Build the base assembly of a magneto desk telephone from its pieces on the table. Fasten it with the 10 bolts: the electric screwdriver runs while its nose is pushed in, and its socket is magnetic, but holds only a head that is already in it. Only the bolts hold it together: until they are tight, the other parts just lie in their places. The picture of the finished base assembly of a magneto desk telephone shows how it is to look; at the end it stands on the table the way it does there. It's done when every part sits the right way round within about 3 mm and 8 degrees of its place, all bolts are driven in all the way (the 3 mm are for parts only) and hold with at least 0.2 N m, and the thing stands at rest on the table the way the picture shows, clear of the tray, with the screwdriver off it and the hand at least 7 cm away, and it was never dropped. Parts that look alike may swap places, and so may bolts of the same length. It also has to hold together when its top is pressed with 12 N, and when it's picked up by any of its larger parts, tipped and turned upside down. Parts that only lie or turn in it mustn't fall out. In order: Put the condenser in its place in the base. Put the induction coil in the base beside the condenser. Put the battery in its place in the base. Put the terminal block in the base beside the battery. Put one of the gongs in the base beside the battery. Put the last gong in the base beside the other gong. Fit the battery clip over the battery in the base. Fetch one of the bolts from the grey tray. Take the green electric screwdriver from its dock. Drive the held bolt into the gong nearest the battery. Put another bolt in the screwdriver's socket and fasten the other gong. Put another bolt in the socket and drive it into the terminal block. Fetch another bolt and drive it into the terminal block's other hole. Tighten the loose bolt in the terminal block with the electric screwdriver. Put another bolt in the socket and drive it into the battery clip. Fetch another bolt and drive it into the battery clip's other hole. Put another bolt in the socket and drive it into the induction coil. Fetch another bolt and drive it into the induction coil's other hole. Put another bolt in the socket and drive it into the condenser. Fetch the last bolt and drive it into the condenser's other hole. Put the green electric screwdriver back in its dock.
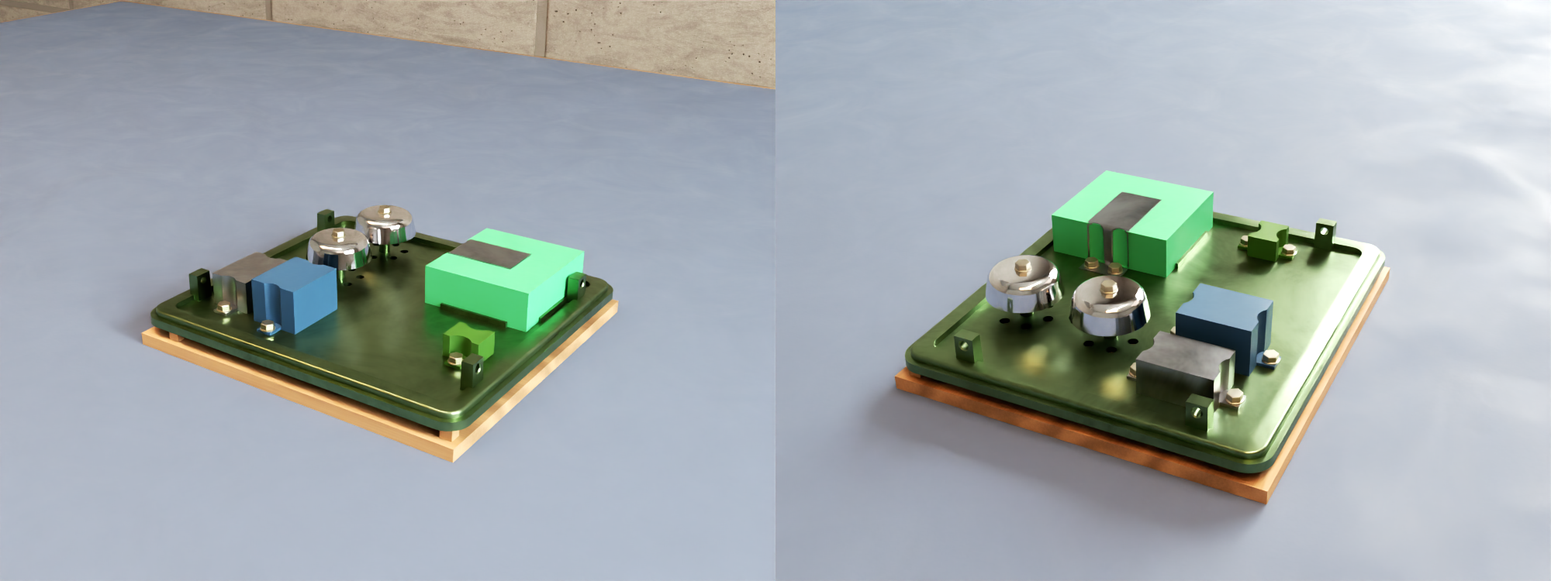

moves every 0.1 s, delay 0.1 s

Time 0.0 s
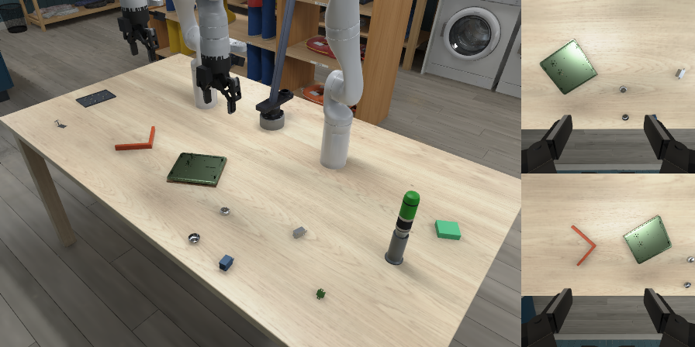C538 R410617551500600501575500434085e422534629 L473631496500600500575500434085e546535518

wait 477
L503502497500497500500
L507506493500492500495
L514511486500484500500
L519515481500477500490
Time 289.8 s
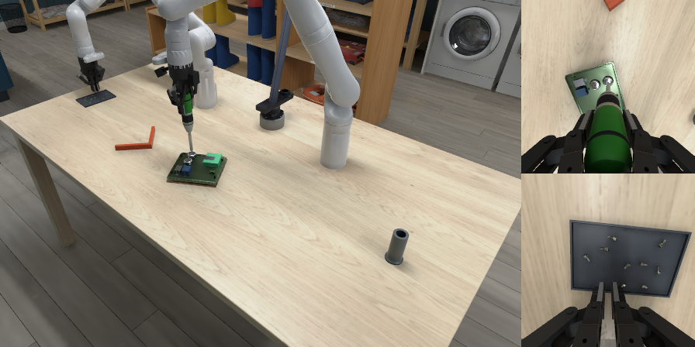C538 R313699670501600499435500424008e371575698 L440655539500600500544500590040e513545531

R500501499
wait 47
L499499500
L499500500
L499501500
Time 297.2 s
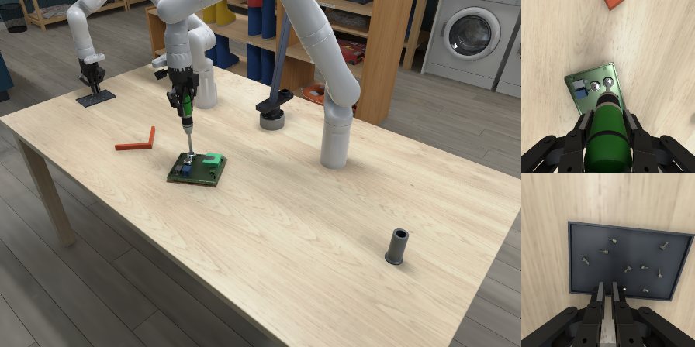C538 R313701669501600499435500424008e371576698 L440657539500600500544500590040e512546530

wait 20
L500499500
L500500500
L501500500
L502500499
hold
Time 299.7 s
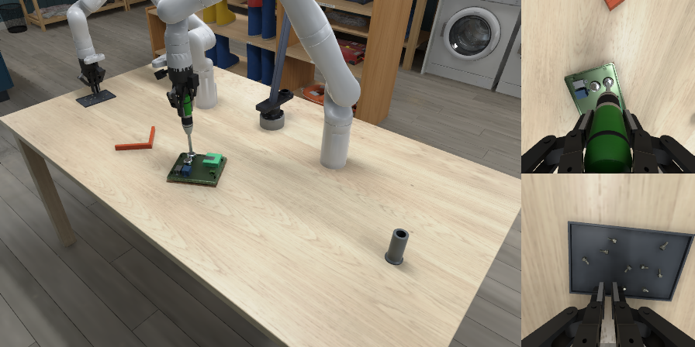C538 R313701669501600499435500424008e371576698 L440657539500600500544500590040e512546529

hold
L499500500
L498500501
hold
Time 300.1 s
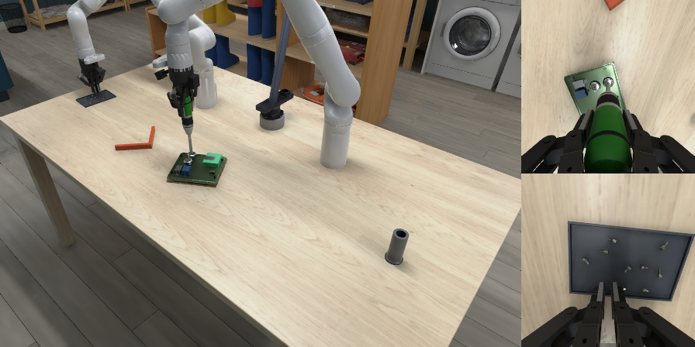C538 R313701669501600499435500424008e371576698 L440657539500600500544500590040e512546529

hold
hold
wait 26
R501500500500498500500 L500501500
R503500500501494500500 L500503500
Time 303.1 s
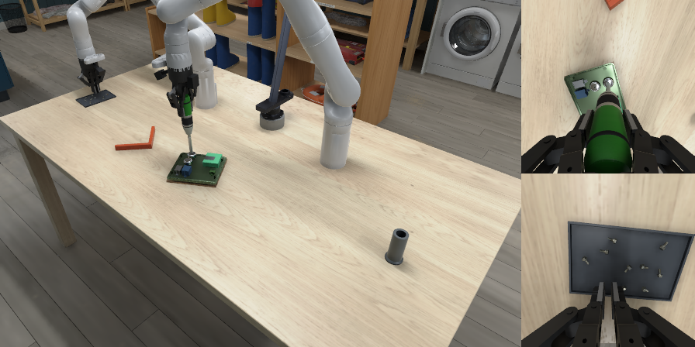C538 R313701669501600499436500424008e371576698 L440657539500600500544500590040e511546529

R506500500501489500500 L500504500
R509500500500484500500 L500505500
R512500501500481500500 L500505500
R513500501500479500500
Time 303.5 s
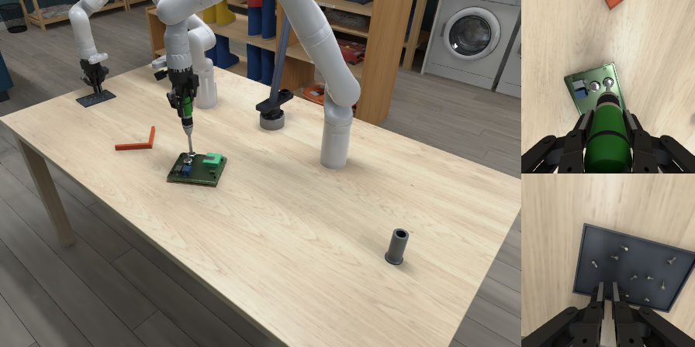C538 R316701669501600500451501413008e372575699 L440658539500600500544500590040e511546529

R511500500500481500500
R509500501500484500500
R507501499500488500500
R505501501500492500500
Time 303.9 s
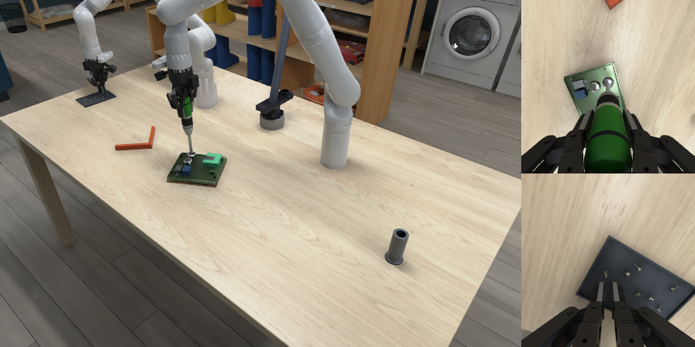C538 R321701669501600500475501403008e375575702 L440658539500600500544500590040e511546529

R503500499500495500500
hold
hold
hold
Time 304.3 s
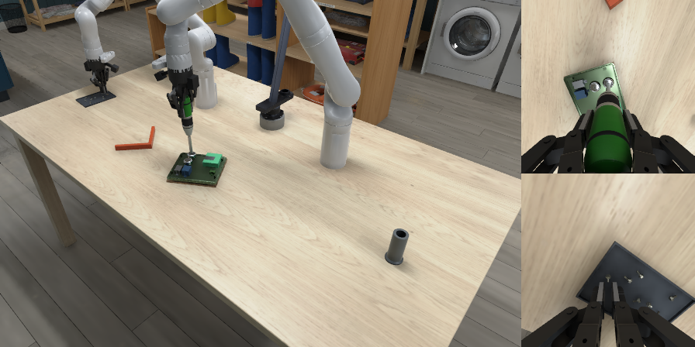C538 R322701669501600501481501402008e376575703 L440658539500600500544500590040e511546529

hold
L500504500
hold
hold
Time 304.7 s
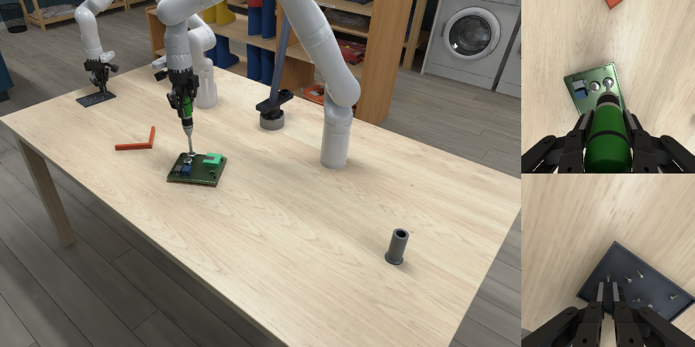C538 R322701669501600501481501402008e376575703 L440658539500600500544500590040e511546529

hold
L500504500
hold
hold
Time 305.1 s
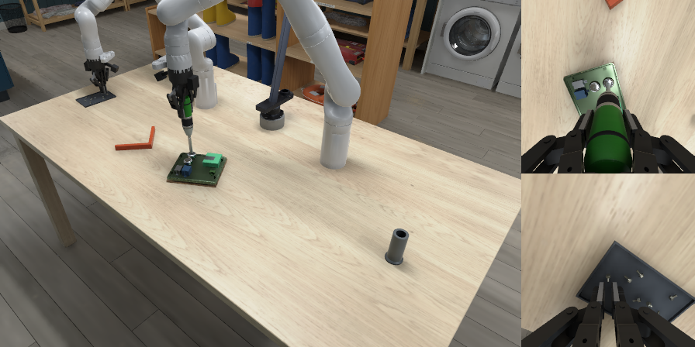C538 R322701669501600501481501402008e376575703 L440658539500600500544500590040e511546529

hold
hold
hold
L500504500
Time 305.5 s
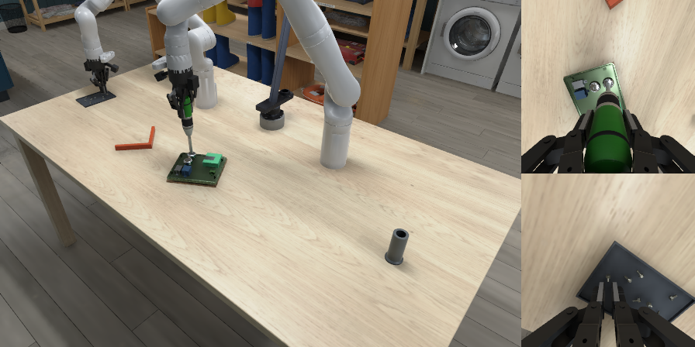C538 R322701669501600501481501402008e376575703 L440658539500600500544500590040e511546529

hold
hold
hold
L500504500
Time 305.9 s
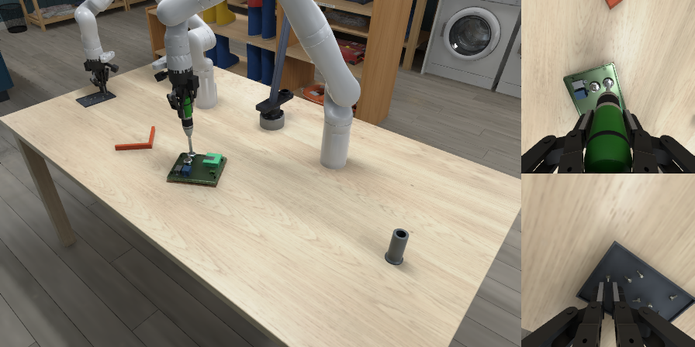C538 R322701669501600501481501402008e376575703 L440658539500600500544500590040e511546529

hold
hold
hold
hold
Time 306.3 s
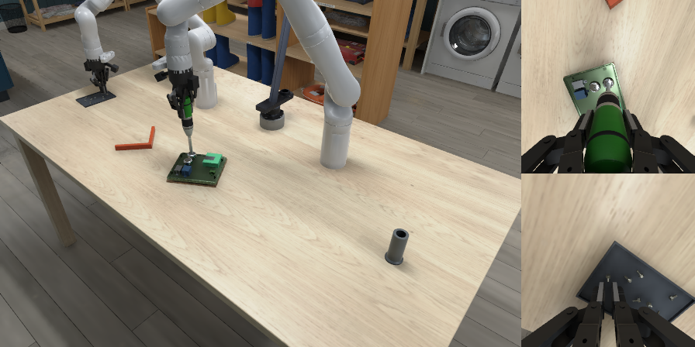C538 R322701669501600501481501402008e376575703 L440658539500600500544500590040e511546529

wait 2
L500503500
L500501500
L500500500
L500499500
hold
L500500500
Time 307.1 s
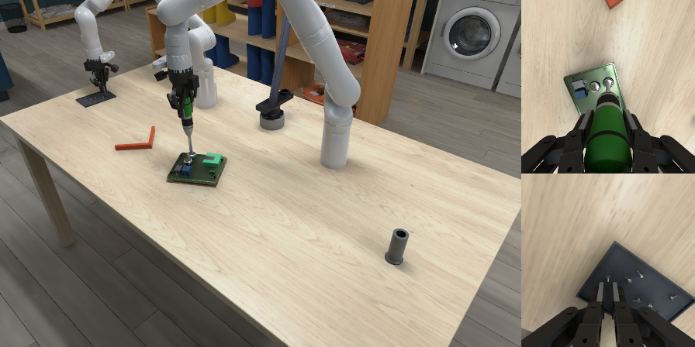C538 R322701669501600501481501402008e376575703 L440658539500600500544500590040e511546529

hold
hold
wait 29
R500501500500501500500 L500500500500498500500
R500502500500502500500 L500500500500496500500
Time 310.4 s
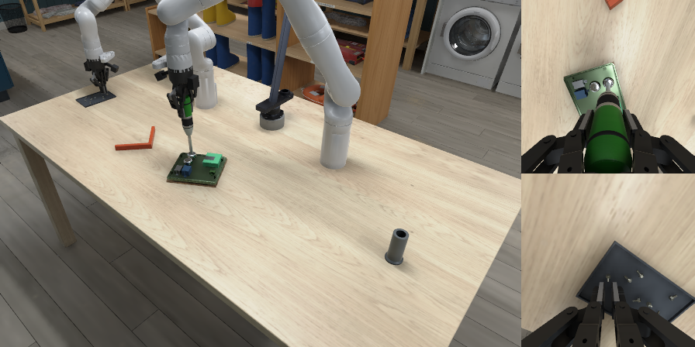C538 R322701669501600501481501402008e376575703 L440658539500600500544500590040e511546529

R500503500 L500499500500496500500
R500504500 L500498500
R500504500
R500504500 L500497500
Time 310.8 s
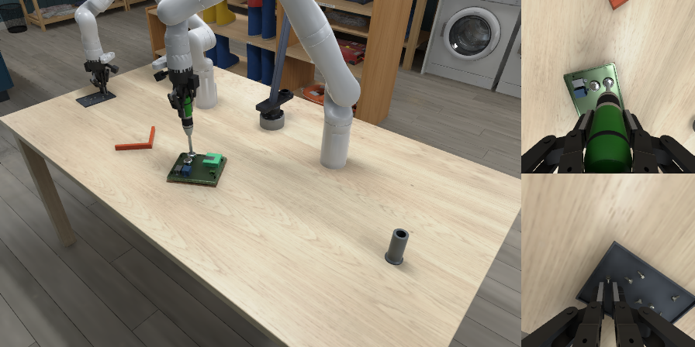C538 R322702670501600501479501402008e375575703 L440658539500600500540500592040e511546529

R500503500 L499495500
L499494500
L499491500
L500491500
